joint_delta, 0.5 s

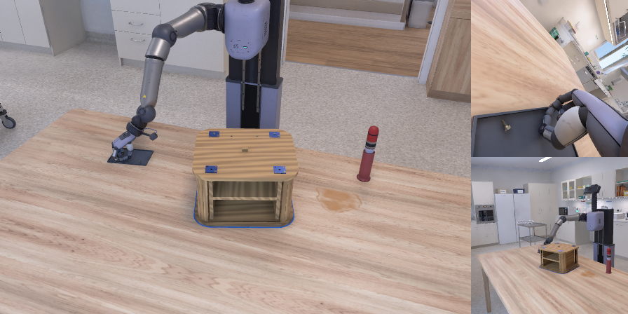R joints 95 14 10 61 -107 -29 122, 629 -291 0, 8 -7 -99, 74 -66 10, 0, tips 15 34 89, 16 45 90, 5 38 53, -9 36 47. Torso joints 783. Base. Camera 1751 519 912, -79 -26 -56, -32 95 1

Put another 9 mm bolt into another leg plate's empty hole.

R506501500505502499498500t500503499i500498499m500500500r500499500 B500500500
